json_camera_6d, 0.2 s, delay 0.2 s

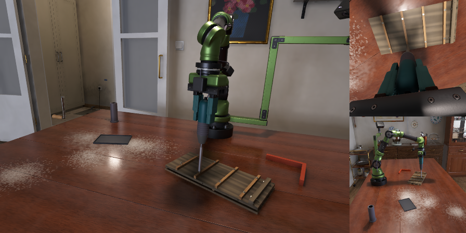R 83 3 605, -5 97 25, 76 20 -62, 34. Camera 371, 3 -96 -27
{"arm": {"position": [0.083, 0.003, 0.605], "rotation": [0.647, -0.161, 0.746, 0.761, 0.204, -0.616], "gripper": 0.034}}

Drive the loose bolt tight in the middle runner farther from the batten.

{"arm": {"position": [0.082, 0.008, 0.607], "rotation": [0.647, -0.162, 0.745, 0.761, 0.203, -0.616], "gripper": 0.024}}
